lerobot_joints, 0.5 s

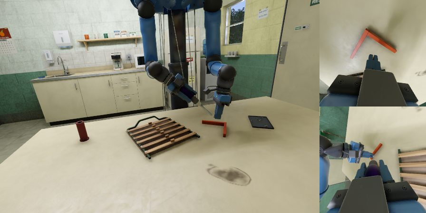R joints -7 4 96 47 -81 -19, 498 -1 196, 17 75 -63, 50 -62 -60, 39. L joints -6 9 82 9 -90 97, 491 136 76, 1 -15 -99, 100 1 1, 2. Torso joints 774. Base. Camera 1224 -130 412, -94 -4 -33, -2 100 -8
{"right_j1.pos": -6.8, "right_j2.pos": 3.8, "right_j3.pos": 96.1, "right_j4.pos": 47.4, "right_j5.pos": -81.2, "right_j6.pos": -18.5, "right_grip.pos": 42, "left_j1.pos": -6.4, "left_j2.pos": 9.1, "left_j3.pos": 82.3, "left_j4.pos": 8.8, "left_j5.pos": -90.2, "left_j6.pos": 96.8, "left_grip.pos": 2, "t1.pos": 774.4, "forward.pos": 0.0, "left.pos": 0.0, "turn_left.pos": 0.0}

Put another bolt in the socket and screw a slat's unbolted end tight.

{"right_j1.pos": -6.7, "right_j2.pos": 3.8, "right_j3.pos": 96.2, "right_j4.pos": 47.5, "right_j5.pos": -81.2, "right_j6.pos": -18.5, "right_grip.pos": 31, "left_j1.pos": -7.4, "left_j2.pos": 9.1, "left_j3.pos": 83.8, "left_j4.pos": 8.8, "left_j5.pos": -91.6, "left_j6.pos": 98.2, "left_grip.pos": 0, "t1.pos": 774.5, "forward.pos": 0.0, "left.pos": -0.1, "turn_left.pos": 0.0}
